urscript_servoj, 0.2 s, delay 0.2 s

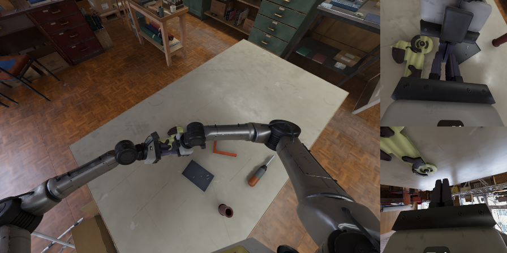R joints 56 32 -81 112 68 -58 -15, 421 1 129, 1 56 -83, -100 0 -1, 2. L joints 58 44 -85 114 93 -33 -38, 422 33 163, -1 -83 -56, -100 1 0, 13. Torso joints 363. Base. Head -16 62. Camera 222 -17 733, 45 -13 -88, -27 -96 0
servoj([0.9817, 0.5612, -1.4147, 1.9556, 1.1809, -1.0180, -0.2605]) # right
rq_move(251) # right
servoj([1.0192, 0.7636, -1.4800, 1.9878, 1.6253, -0.5809, -0.6586]) # left
rq_move(220) # left
set_torso([0.363])
set_base([0.000, 0.000, 0.0000])
set_head([-0.2752, 1.0823])

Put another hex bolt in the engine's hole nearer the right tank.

servoj([0.9816, 0.5611, -1.4147, 1.9557, 1.1806, -1.0181, -0.2596]) # right
rq_move(255) # right
servoj([1.0163, 0.7570, -1.4834, 1.9857, 1.6124, -0.5778, -0.6489]) # left
